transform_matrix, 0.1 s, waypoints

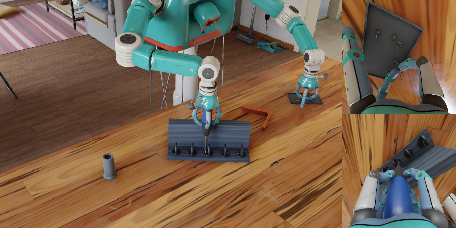R 478 -380 920, 0 1 -100, -75 66 0, 28, tips 0 -20 123, 20 0 122, 0 21 123, -22 0 122. L 524 259 781, -1 0 -100, 93 37 -1, 4, tips 0 9 111, 96 0 109, 0 -9 111, -96 0 109. Base. Camera 1241 -1269 1702, -62 57 -54, 68 73 0
right matrix: -0.657 -0.754 0.005 0.478 -0.754 0.657 0.005 -0.380 -0.007 0.000 -1.000 0.920; gripper: 0.028; thumb: 0.000 -0.020 0.123; index: 0.020 0.000 0.122; middle: 0.000 0.021 0.123; ring: -0.022 0.000 0.122
left matrix: -0.373 0.928 -0.005 0.524 0.928 0.373 0.000 0.259 0.002 -0.005 -1.000 0.781; gripper: 0.004; thumb: 0.000 0.009 0.111; index: 0.096 0.000 0.109; middle: 0.000 -0.009 0.111; ring: -0.096 0.000 0.109
base: 0.000 0.000 0.000

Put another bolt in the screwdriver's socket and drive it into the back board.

right matrix: -0.664 -0.748 0.005 0.477 -0.748 0.664 0.005 -0.381 -0.007 0.000 -1.000 0.919; gripper: 0.013; thumb: 0.000 0.012 0.101; index: -0.021 0.002 0.088; middle: 0.001 -0.022 0.087; ring: 0.018 0.002 0.090
left matrix: -0.364 0.932 -0.009 0.523 0.932 0.364 -0.001 0.258 0.002 -0.009 -1.000 0.781; gripper: 0.005; thumb: 0.000 0.009 0.112; ring: -0.095 0.000 0.109
